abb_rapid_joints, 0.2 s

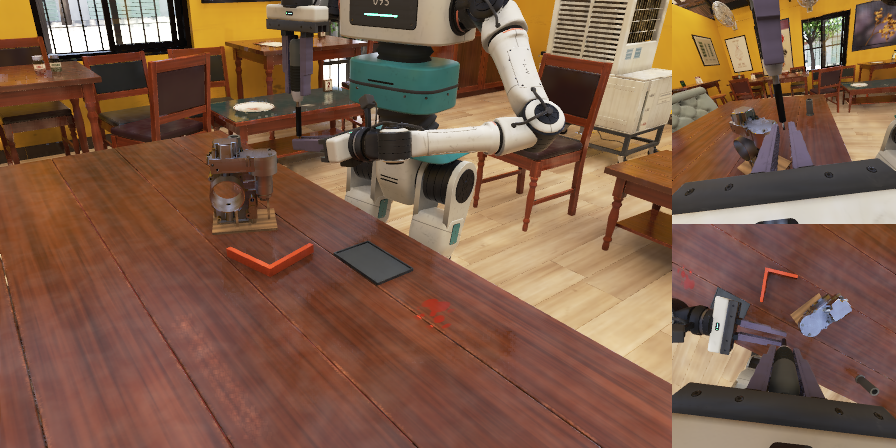R joints 104 12 -87 90 -78 96 72, 431 0 322, 2 0 -100, 12 -99 0, 30. L joints 31 42 -49 95 -53 53 -83, 431 10 202, 0 -98 -19, -100 0 0, 17. Torso joints 408. Base. Camera 1214 818 553, -67 -60 -44, -67 74 1
T_ROB_R: MoveAbsJ [103.7,12.5,-87.0,90.1,-77.7,95.5,71.6], vmax, fine, tool0;
T_ROB_R: g_MoveTo 30.3;
T_ROB_L: MoveAbsJ [31.2,41.7,-48.5,95.4,-53.2,52.6,-82.9], vmax, fine, tool0;
T_ROB_L: g_MoveTo 17.3;
Set_torso [407.6];
Set_base [0.0,0.0,0.0];

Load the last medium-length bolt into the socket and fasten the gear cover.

T_ROB_R: MoveAbsJ [104.0,12.4,-86.7,89.8,-77.3,95.9,71.5], vmax, fine, tool0;
T_ROB_R: g_MoveTo 0.0;
T_ROB_L: MoveAbsJ [30.9,42.1,-48.2,95.4,-52.9,52.9,-83.3], vmax, fine, tool0;
Set_base [0.0,-0.1,0.0];
